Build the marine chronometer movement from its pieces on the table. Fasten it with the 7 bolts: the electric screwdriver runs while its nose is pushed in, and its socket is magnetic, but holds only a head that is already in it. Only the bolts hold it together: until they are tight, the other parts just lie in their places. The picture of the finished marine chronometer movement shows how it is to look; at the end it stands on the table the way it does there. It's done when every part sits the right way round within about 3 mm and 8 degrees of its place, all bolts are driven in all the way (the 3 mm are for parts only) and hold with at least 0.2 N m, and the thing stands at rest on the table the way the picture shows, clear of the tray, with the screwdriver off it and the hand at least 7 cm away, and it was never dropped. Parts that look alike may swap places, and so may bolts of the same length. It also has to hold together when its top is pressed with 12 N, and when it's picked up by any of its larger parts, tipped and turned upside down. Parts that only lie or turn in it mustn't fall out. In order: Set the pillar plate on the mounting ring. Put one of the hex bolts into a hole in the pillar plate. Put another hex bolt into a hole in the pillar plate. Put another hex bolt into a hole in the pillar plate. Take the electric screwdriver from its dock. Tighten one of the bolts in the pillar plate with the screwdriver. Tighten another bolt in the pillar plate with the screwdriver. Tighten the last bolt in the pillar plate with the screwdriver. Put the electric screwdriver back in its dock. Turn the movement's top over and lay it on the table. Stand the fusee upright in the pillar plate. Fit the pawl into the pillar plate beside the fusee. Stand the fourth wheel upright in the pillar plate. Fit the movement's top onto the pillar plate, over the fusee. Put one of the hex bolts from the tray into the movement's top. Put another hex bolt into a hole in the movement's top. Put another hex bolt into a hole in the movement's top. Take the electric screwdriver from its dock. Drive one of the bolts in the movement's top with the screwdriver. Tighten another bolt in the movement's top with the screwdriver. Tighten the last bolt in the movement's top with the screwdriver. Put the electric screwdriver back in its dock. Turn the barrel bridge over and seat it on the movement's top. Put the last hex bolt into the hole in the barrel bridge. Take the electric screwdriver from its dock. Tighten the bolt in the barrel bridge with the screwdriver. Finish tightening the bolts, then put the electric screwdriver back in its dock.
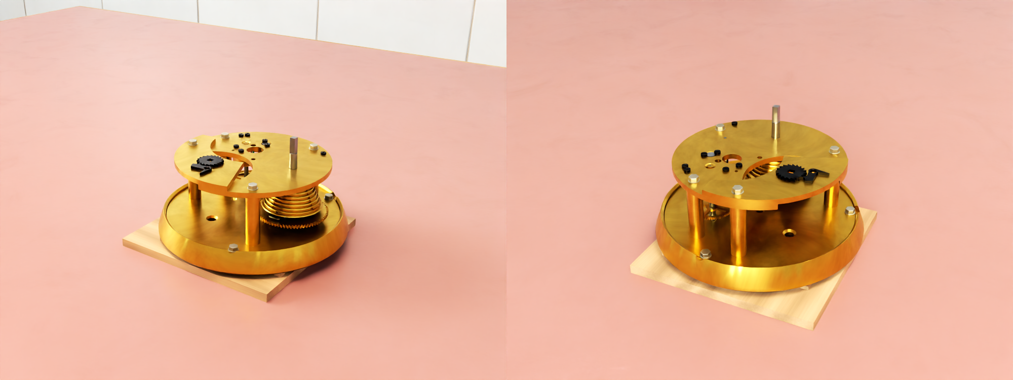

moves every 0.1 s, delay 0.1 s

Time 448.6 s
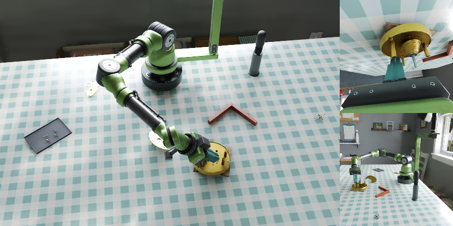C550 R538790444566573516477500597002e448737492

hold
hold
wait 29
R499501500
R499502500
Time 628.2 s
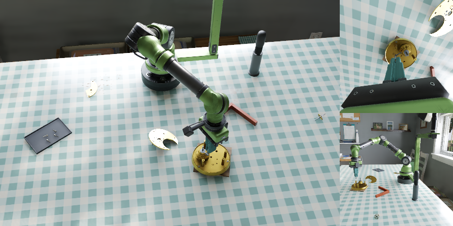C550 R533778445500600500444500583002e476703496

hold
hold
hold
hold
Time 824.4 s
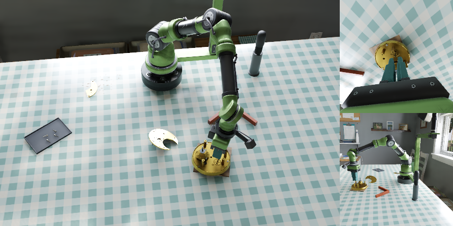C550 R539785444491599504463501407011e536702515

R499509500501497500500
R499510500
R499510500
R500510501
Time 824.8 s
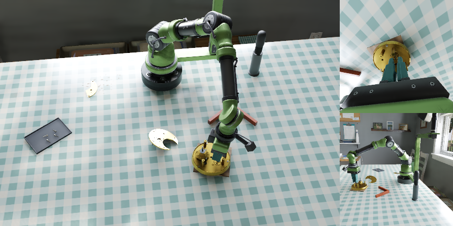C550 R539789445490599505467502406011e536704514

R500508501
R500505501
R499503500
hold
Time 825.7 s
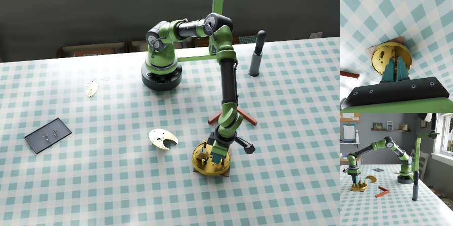C550 R538792445490599505467502406011e537705513

hold
hold
hold
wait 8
R500500500499500500500
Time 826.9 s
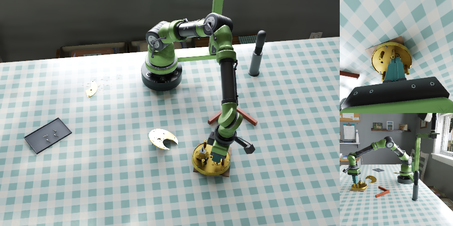C550 R538792445491599505467502406002e537705513

hold
R499500500499500499500
R499500500499500498500
R499500500499500497500
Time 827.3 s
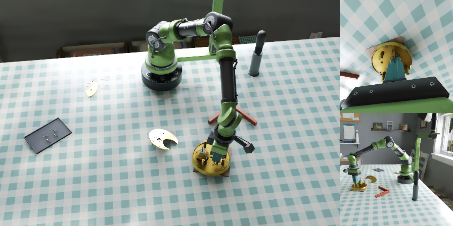C550 R538792445492600504467501406002e537705514

R499500500499500497500
R499500500498500497500
R499501500498500496500
R499501500498500497500
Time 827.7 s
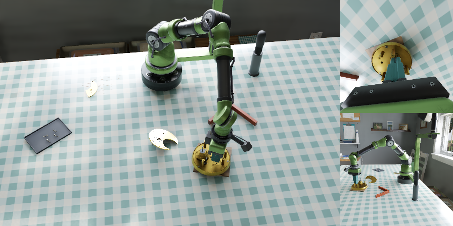C550 R538792445497600502467501406002e535702514

R499500500499500498500
R499500500499500498500
hold
hold
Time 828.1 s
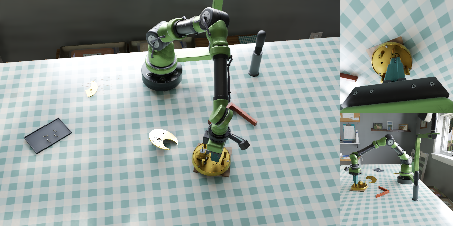C550 R538792445501600500467501406002e534701515

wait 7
R500500500500500500509
hold
R500500500500500500514
R500500500500500500509
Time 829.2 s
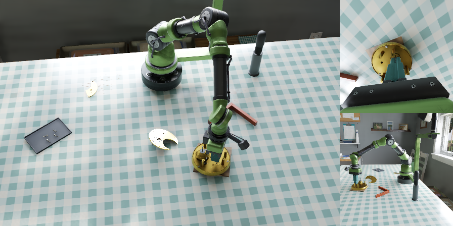C550 R538792445501600501467501406002e533701515

hold
hold
hold
hold
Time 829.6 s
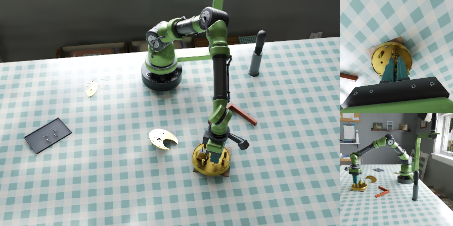C550 R538792445501600501467501406011e533701515

R500499500
R500498500
R500495500
R500491500
R500488500500500500515
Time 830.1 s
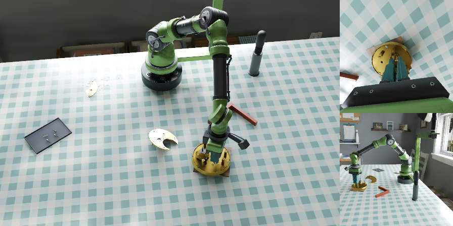C550 R538791445501600501467501406011e533700515

R500487500
R500489500
R500491500
R500494499
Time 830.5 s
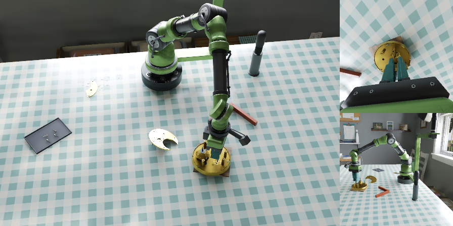C550 R538786445501600500467501406018e532698516

hold
hold
hold
hold
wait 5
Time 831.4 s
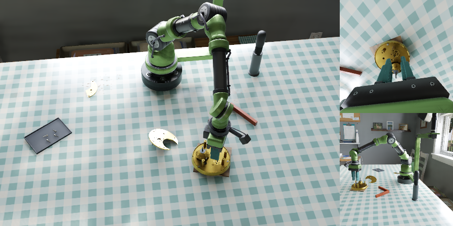C550 R538784445501600501467501406026e532698516

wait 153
R500500500499501500500
R500499501499503501485
R501499501499504502500
R501499501499506502500
R501500501498508502500
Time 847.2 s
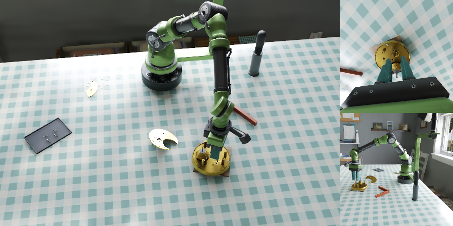C550 R538784445500600499462499407026e533698518

R501500501497509503500
R501500502497509503500
R501500502497508503500
R501502502497507502500
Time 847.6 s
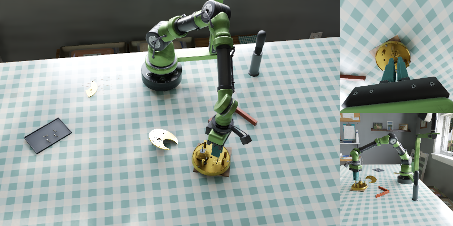C550 R538784446496600496452494413011e535698520

R501504501498506501500
R501506500499504501500
R500508499
R499510500500501500500
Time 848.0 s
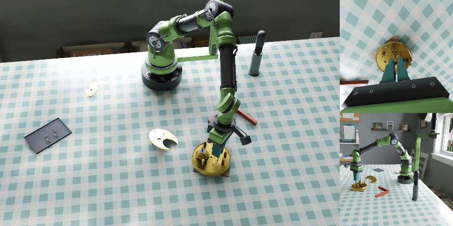C550 R539786446493600493445490417011e538699522

R498511501500501500500
R499510500
R500508499
R500506499
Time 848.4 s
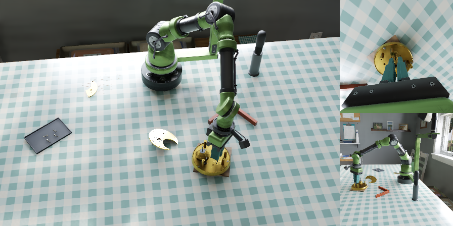C550 R538790446493599493444490418011e539701521

R501504499
hold
hold
R500500500500500500489
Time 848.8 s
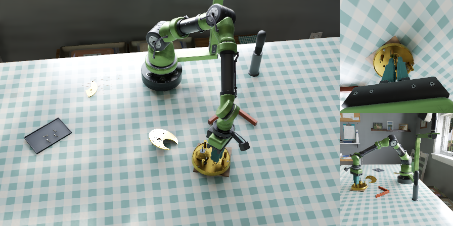C550 R538792446493599493444490418011e539702520

hold
hold
hold
hold
hold
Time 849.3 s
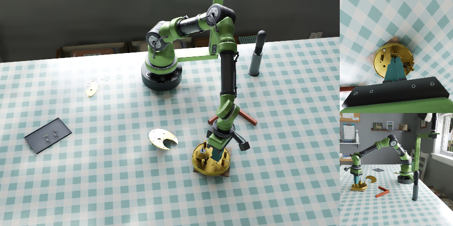C550 R539792446493600493444490418002e539702520

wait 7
R499500500500500500500
R499500500500500499500
R499500499501500498500
R499499499502500498500
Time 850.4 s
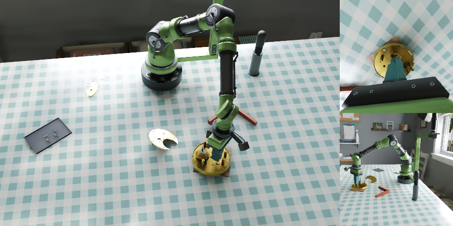C550 R538792446494600494444491418002e539701520

R499499499503500497500
R500500500503500497500
R500500500502500497500
R500500500502500497500
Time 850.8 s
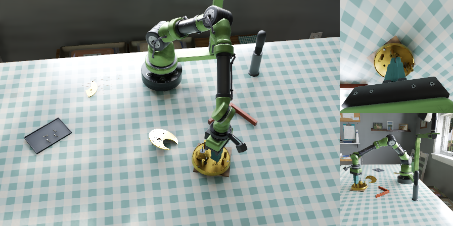C550 R538792446499600498443498418002e536701517

R499501500502500498500
hold
R500501500
R500501500
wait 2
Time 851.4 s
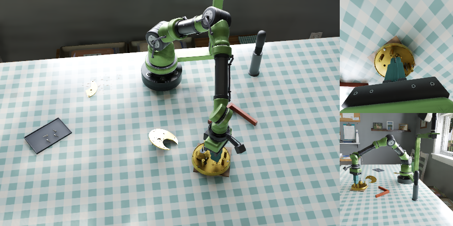C550 R538792446501600500443501418002e535701516

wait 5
R500501500500500499509
hold
R500501499
hold
R500500499
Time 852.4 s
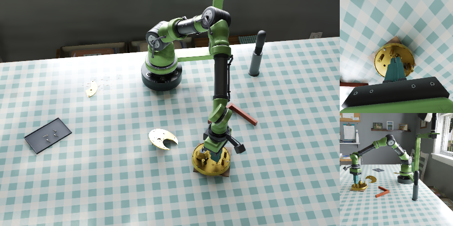C550 R538792446502600500443501418002e535701516

R499500500500500501509
hold
R500500499500500500500
R500500499500500500515
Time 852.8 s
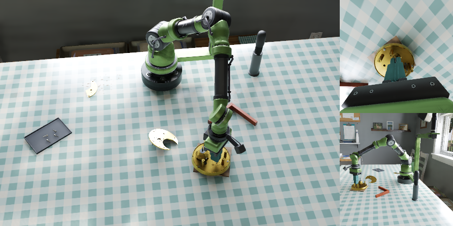C550 R538792446501600500444501417003e535701516

R500500500500500500508
R500500500500500500497
R500499500
R500497500
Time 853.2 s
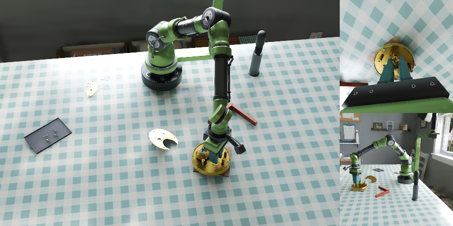C550 R538792445502600500444501417018e535701515

R500493501500500500509
R500490500500500500514
R500487500500500500508
R500486500
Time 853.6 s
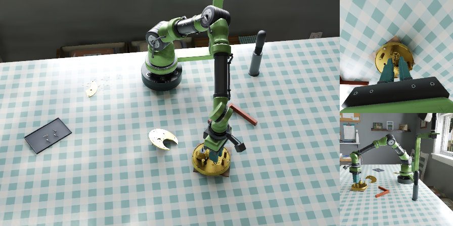C550 R538789445502600500444501417018e535700516

R500488500
R500492500500500500497
R500496500
hold
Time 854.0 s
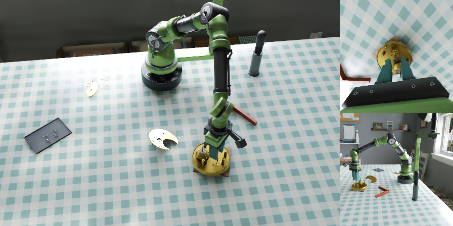C550 R538784445502600500444501417026e534698518

hold
R500500500500500500497
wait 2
R500500500500500500496
R500500500500500500509
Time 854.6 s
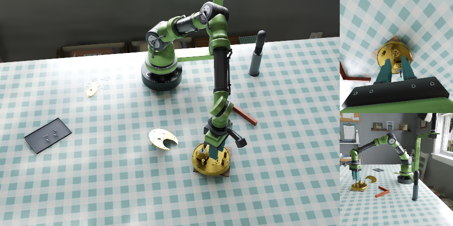C550 R538784445502600500444501417028e533698518

hold
hold
hold
R500500500500500500497
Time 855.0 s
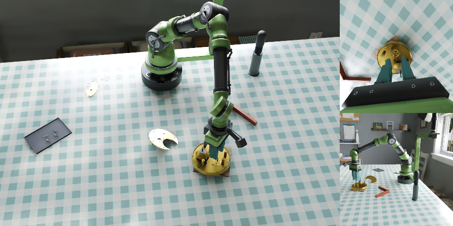C550 R538784445502600500444501417027e533698518

hold
hold
R500500500500500500509
hold
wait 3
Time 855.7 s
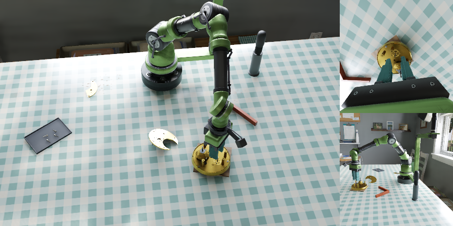C550 R538784445502600500444501417026e533698518

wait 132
R498500501500498500500
R494500503499495501540
R489501505499492502540
R485502507498489503540
R481502509498485504540
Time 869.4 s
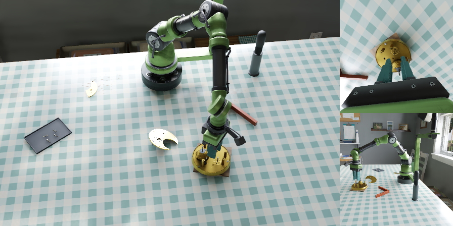C550 R534784447500600499451499413027e532696520

R479502510498483505540
R479502511498482505527
R479502512498482505500
R479501512498483505500
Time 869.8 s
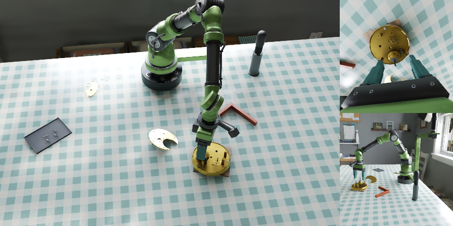C550 R525785451494600494476493403076e528690524

R479501512499483506500
R480502511499482506500
R480502511499483506500
R481501512500483506500
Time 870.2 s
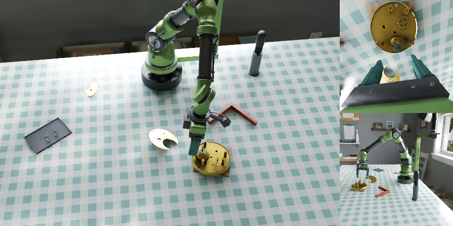C550 R517786456488599490500490401076e525687527

R481500512500483507500
R482501513500483507500
R482501514501483507500
R482501514501483507500
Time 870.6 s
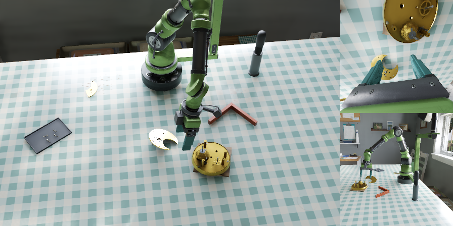C550 R508786462481597485530491405076e520682532

R482501513501483507500
R483501513501483507500e488492509
R483501514501484508500e485492508
R483501514502484508500
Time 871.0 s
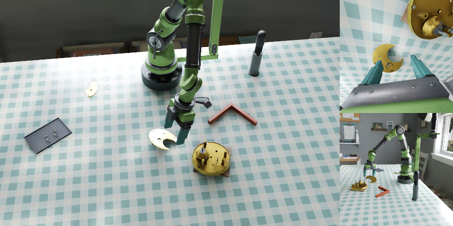C550 R500787468475595481554497416076e515679536

R484501514502484508500e486494507
R486501513502486507500
R489501511502488506500
R492501508502491505500
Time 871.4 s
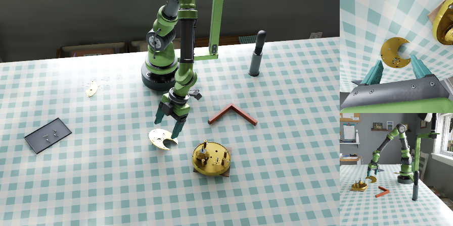C550 R494787474470592477571506430076e510676539

R495501506501495503500e493498502
R497501503500498501500
hold
hold
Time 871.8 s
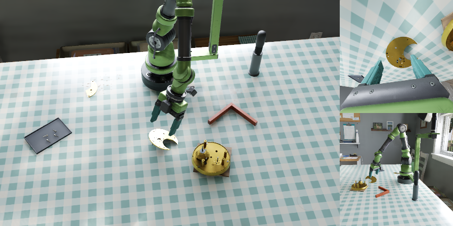C550 R492788476468592476576509436076e508676540

hold
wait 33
R500501500
R499503499
R498506499
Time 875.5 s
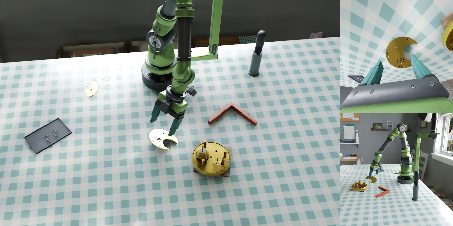C550 R492788476468592476576509436076e508676540

R497509499
R496511499
R495513497
R496512497
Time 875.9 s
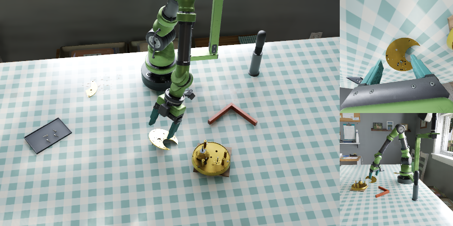C550 R490792475468592476576509436076e511677537

R497510497
R498508498
R498506498
R498505498
